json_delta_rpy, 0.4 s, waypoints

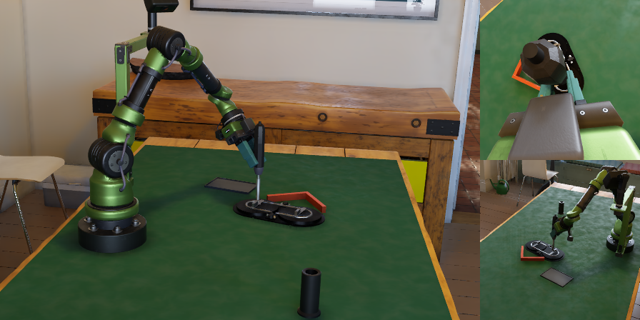R 332 283 905, 54 -34 -77, -53 -85 0, 28. Camera 495 -1532 1449, -11 95 -29, 99 12 3

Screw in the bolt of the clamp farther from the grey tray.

{"arm": {"position": {"x": 0.1, "y": 0.2, "z": -5.2}, "rotation": {"roll": 0.0, "pitch": -0.1, "yaw": 0.0}, "grip": 0.00}}
